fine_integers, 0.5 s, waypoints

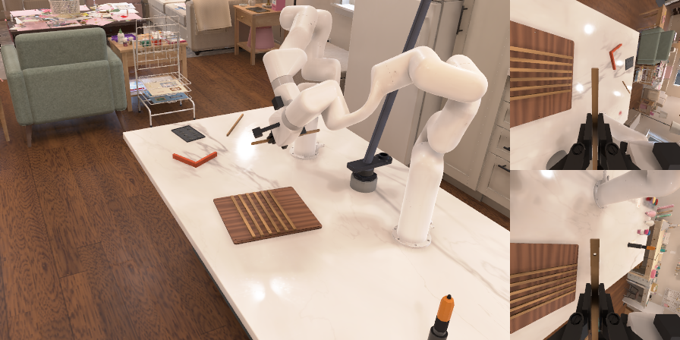R 304 -15 1056, -1 71 -71, 0 71 71, 9. L 414 15 1057, 0 -70 -71, -1 -71 70, 6. Camera 1141 1253 1740, -41 -77 -49, -89 46 2
30387,-1500,105604,55,-28991,-11965,869,41447,1516,105703,23616,-68,6,619

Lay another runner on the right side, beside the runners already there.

30393,-1511,105610,10,-28993,-11990,0,41455,1668,105852,23615,-64,21,2236
